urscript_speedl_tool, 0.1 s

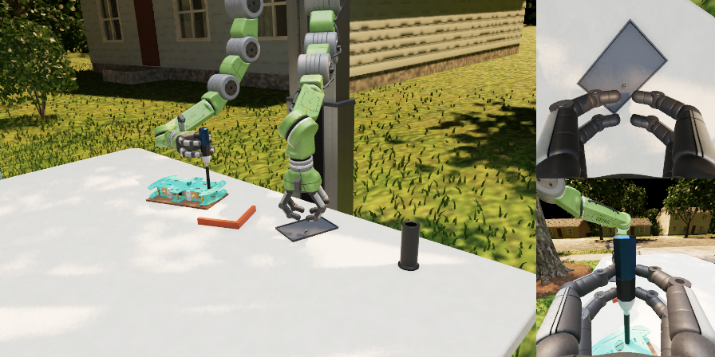R -220 363 1357, 65 -1 -76, -76 0 -65, 21, tips 18 -18 145, 18 19 145, -18 18 144, -18 -18 144. L 73 494 1081, 5 99 15, 94 0 -35, 13, tips 18 15 131, 18 -14 130, -18 -14 131, -18 15 131. Base. Camera 550, -2 33 94, 100 5 0

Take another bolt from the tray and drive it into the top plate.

speedl(in_tool([0.048, -0.007, -0.007, 0.00, 0.00, 0.00]), a=5) # right
rq_move(243) # right
set_thumb([0.000, 0.000, 0.000]) # right
set_index([0.000, 0.000, 0.000]) # right
set_middle([0.000, 0.000, 0.000]) # right
set_ring([0.000, 0.000, 0.000]) # right
speedl(in_tool([0.000, 0.000, 0.000, 0.00, 0.00, 0.00]), a=5) # left
rq_move(229) # left
set_thumb([0.000, 0.000, 0.000]) # left
set_index([0.000, 0.000, 0.000]) # left
set_middle([0.000, 0.000, 0.000]) # left
set_ring([0.000, 0.000, 0.000]) # left
set_base([0.000, 0.000, 0.00])
